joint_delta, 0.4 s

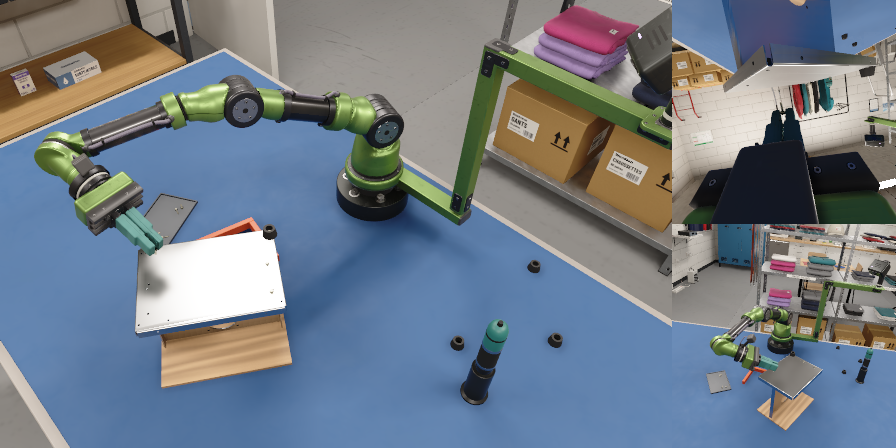R joints 21 61 4 37 1 145 14, 532 -1 247, -13 92 -37, -99 -14 0, 6. Camera 737 624 913, -49 -49 -72, -72 70 1

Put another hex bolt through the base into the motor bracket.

R496543488523712382581494
